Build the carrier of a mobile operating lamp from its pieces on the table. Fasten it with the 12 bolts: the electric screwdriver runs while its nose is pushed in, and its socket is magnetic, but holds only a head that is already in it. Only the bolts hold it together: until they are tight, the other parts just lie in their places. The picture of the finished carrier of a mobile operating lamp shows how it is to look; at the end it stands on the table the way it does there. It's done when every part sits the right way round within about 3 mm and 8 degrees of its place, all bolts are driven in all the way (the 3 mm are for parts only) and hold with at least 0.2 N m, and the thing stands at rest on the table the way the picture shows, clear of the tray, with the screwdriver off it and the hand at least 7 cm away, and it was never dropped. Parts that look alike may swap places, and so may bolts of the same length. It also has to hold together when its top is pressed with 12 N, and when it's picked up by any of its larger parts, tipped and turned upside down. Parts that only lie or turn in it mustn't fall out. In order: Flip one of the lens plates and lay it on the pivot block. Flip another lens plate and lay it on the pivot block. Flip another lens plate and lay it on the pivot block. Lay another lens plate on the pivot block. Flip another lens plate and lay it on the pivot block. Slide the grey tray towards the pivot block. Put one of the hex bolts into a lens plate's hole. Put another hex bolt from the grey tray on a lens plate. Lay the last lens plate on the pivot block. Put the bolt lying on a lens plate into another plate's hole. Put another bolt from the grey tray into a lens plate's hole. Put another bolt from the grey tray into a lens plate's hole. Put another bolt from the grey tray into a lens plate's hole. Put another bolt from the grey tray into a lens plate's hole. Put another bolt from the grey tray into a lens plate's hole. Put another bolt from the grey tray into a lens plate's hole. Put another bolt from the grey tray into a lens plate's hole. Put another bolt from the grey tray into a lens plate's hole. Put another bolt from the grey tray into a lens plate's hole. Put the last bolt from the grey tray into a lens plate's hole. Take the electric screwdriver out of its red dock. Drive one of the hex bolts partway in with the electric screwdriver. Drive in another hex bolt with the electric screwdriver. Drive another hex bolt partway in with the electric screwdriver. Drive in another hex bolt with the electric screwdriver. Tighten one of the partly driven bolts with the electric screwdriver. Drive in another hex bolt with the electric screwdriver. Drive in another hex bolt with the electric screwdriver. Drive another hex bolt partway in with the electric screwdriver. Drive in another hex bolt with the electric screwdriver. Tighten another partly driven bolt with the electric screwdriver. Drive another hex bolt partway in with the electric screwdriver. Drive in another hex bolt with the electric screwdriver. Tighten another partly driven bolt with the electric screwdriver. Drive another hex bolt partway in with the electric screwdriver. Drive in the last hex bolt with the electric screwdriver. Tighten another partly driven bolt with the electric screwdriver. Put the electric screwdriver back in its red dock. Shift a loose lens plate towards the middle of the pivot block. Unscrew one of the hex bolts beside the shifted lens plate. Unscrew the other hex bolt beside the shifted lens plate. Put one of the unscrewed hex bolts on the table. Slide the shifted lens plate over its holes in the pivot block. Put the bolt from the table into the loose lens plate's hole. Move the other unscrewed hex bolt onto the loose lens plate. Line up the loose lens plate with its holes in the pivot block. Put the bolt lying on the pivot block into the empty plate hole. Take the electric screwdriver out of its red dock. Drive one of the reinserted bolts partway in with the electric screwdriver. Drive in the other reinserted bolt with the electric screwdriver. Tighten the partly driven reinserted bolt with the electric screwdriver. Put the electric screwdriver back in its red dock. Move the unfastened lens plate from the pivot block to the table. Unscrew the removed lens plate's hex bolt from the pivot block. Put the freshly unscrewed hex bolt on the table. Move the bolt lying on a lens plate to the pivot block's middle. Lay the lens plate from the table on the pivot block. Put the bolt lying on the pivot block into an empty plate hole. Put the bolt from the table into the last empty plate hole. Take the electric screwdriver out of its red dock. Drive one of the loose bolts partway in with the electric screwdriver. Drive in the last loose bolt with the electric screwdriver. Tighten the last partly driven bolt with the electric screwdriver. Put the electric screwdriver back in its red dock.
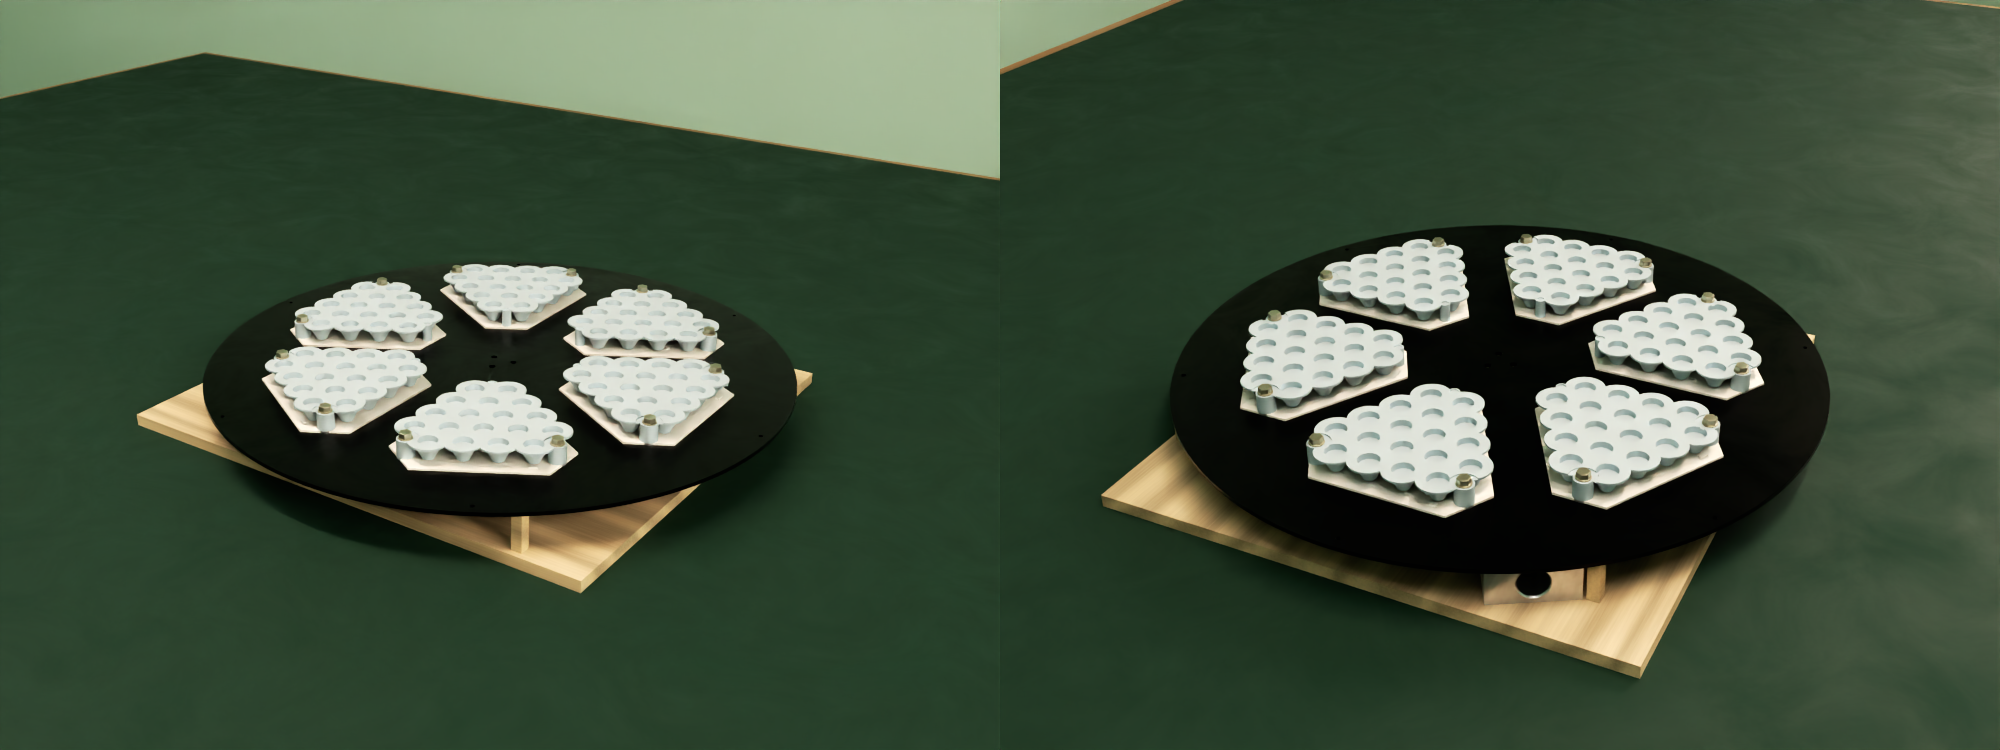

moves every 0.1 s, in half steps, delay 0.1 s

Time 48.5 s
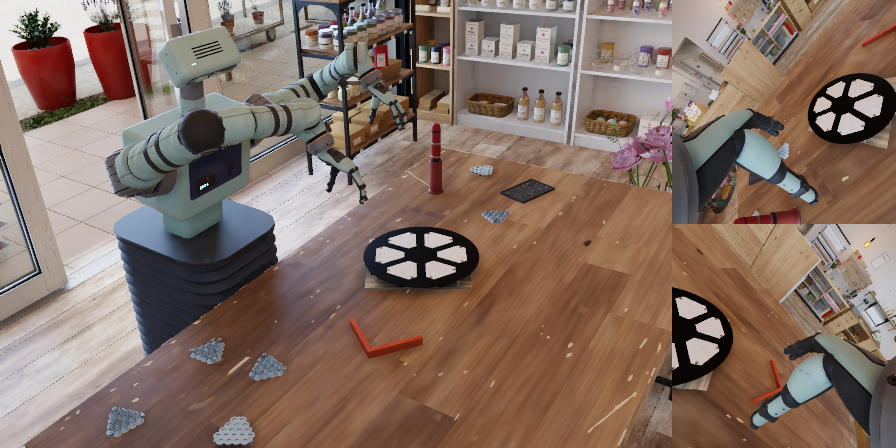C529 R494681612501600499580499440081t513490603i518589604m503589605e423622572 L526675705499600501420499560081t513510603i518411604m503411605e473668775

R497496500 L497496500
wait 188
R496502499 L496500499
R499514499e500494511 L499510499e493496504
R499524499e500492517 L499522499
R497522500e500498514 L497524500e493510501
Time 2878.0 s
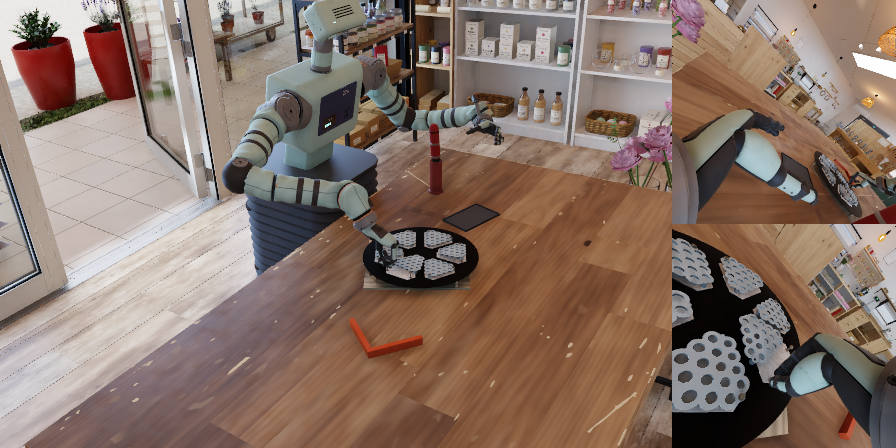C529 R517742629502600499579498439000t513533604i514546606m506537562e426683649 L608717768439503421421490561081t513510603i518412605m504410606e552729853

Rt499506498
hold
Rt498498500i500502500
Rt497495500i501505500
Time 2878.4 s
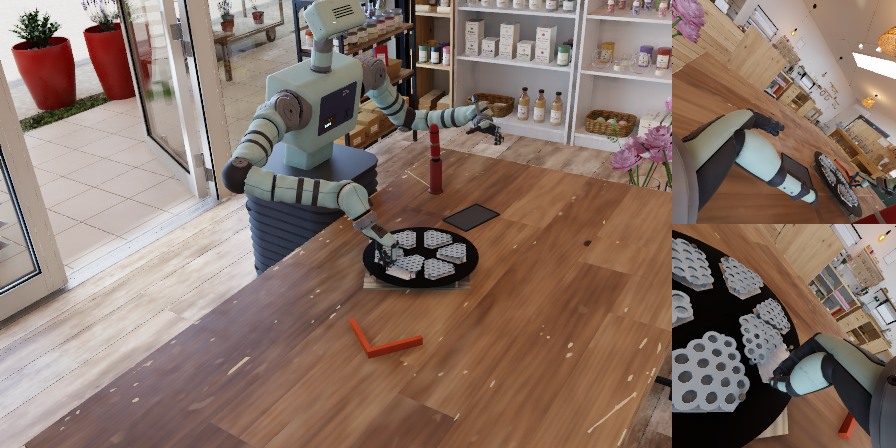C529 R517742629502600499579498439000t512533604i515546606m506537562e426683649 L608717768439503421421490561081t513510603i518412605m504410606e552729853

Rt498495500i501505500
Rt500496500i500504500
Rt502498500i498502500
Rt504499500i497501500
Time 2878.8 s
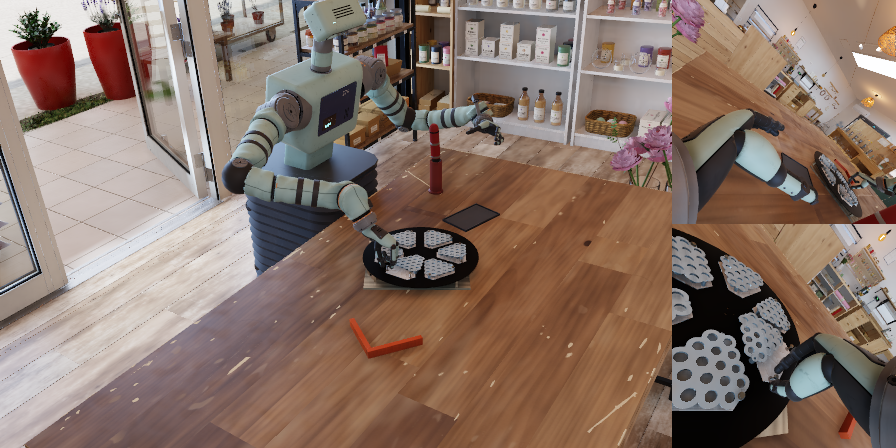C529 R517742629502600499579498439004t511528604i515551606m506537562e425683649 L607717768439503421421490561081t513510603i518412605m504410606e552729853

Rt503501500i498499500
Rt502503500i499497500
Rt501507499i501493499
Rt500509498i501490498
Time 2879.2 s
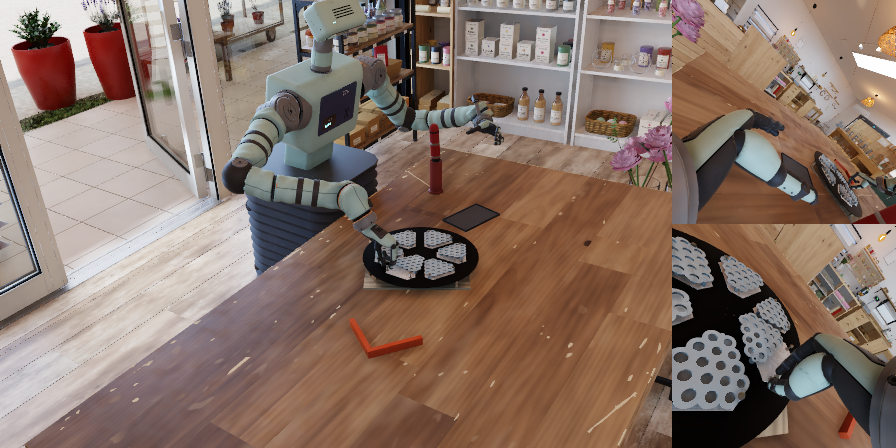C529 R517742629502600499579498439000t514530604i513549606m506537562e425683649 L607717768439503421421490561081t513510603i518412605m504410606e552729853

Rt498508498i501491498
hold
hold
hold
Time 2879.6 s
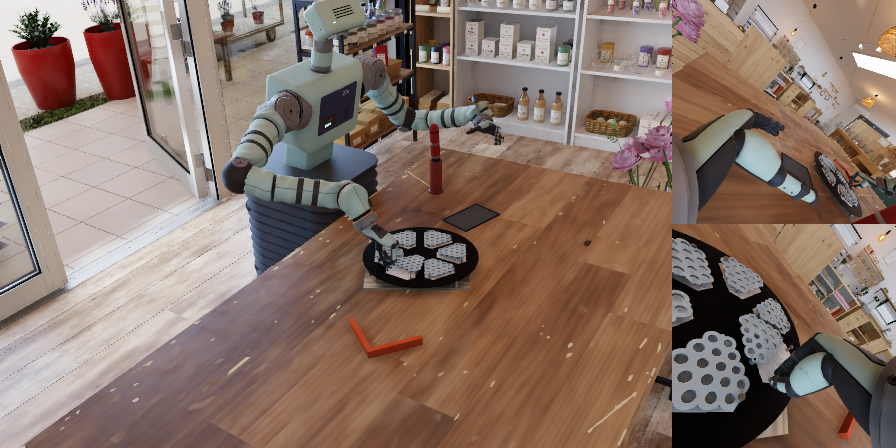C529 R517742629502600499579498439000t513533604i513547606m506537562e426683649 L608717768439503421421490561081t513510603i518412605m504410606e552729853

hold
Ri501493498
hold
hold
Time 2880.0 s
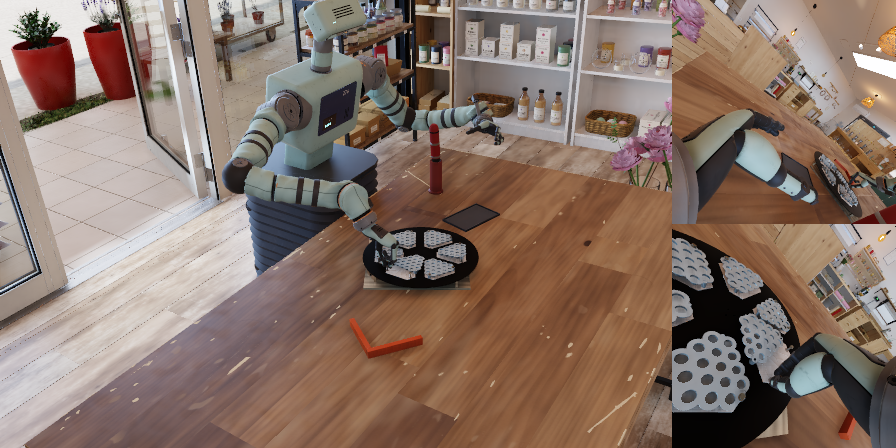C529 R517742629502600499579498439000t513533604i513547606m506537562e426683649 L608717768439503421421490561081t513510603i518412605m504410606e552729853

hold
Rt500499500i500501500
Rt499496500i500504500
Rt500495500i501505500
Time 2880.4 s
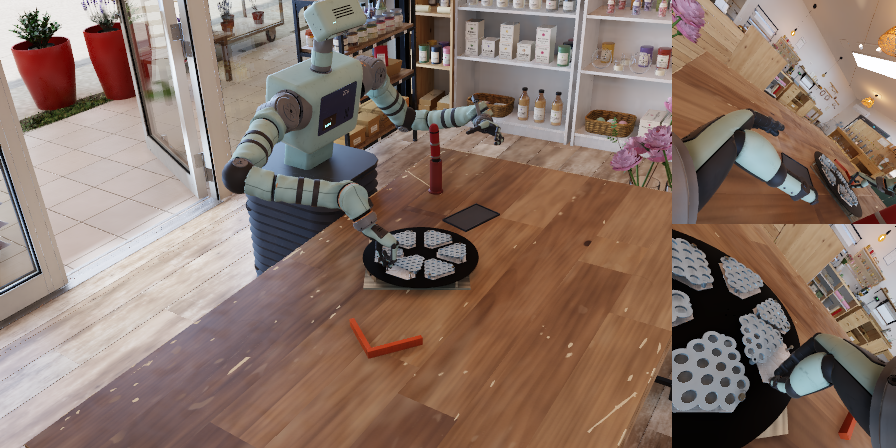C529 R517742629502600499579498439000t513531604i513548606m506537562e426683649 L608717768439503421421490561081t513510603i518412605m504410606e552729853

Rt500496500i500503500
Rt501497500i499502500
Rt502499500
hold
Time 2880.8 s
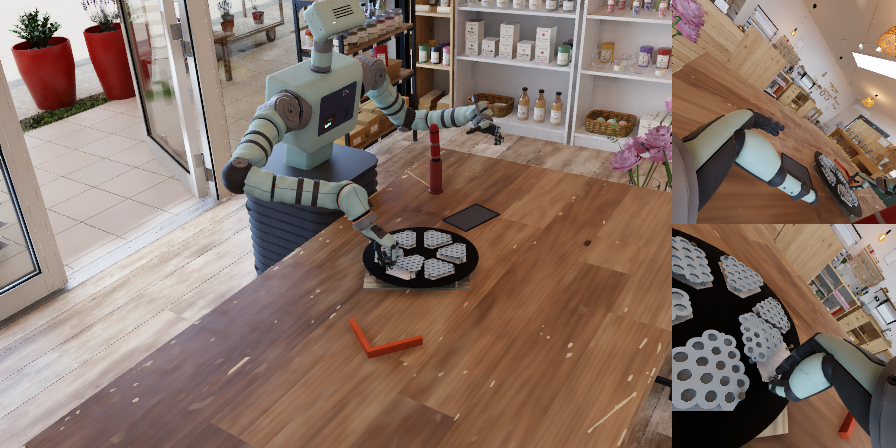C529 R517742629502600499579498439004t513527604i513551606m506537562e425683649 L607717768439503421421490561081t513510603i518412605m504410606e552729853

Rt501502500i500498500
Rt501505499i501495499
Rt500509499i501491499
Rt500509498i502490498
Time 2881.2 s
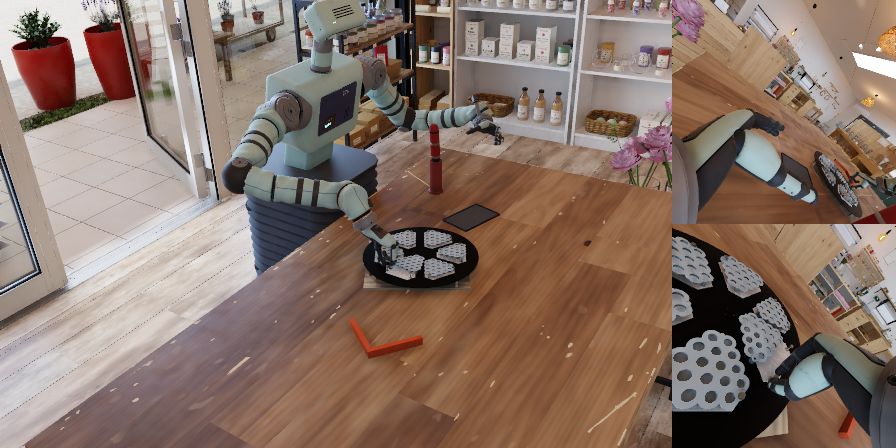C529 R517742629502600499579498439000t514532603i513548606m506537562e426683649 L607717768439503421421490561081t513510603i518412605m504410606e552729853

Rt498507499i501492498
hold
hold
hold
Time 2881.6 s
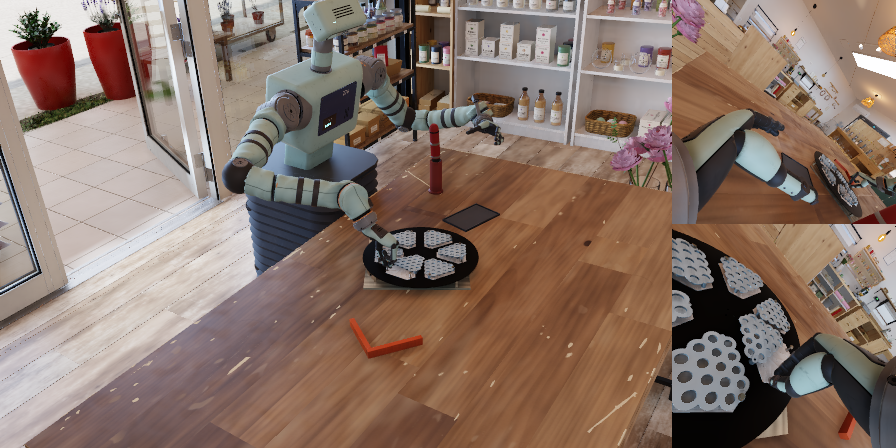C529 R517742629502600499579498439000t513533604i513546606m506537562e426683649 L608717768439503421421490561081t513510603i518412605m504410606e552729853

hold
hold
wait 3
Rt501503499i501496499
Rt501497500i500502500
